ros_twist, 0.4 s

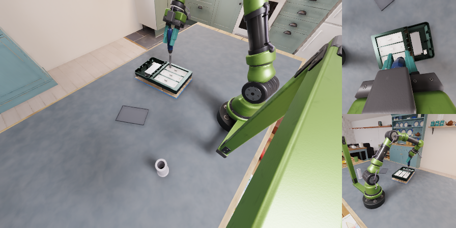R 465 -25 216, -4 49 -87, 100 9 1, 33. Camera 27 448 533, 36 -41 -84, -75 -67 0

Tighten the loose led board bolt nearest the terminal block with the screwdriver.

twist: {linear: {x: 0.002, y: 0.002, z: 0.001}, angular: {x: 0.00, y: 0.00, z: 0.00}}
gripper: {position: 0.000}
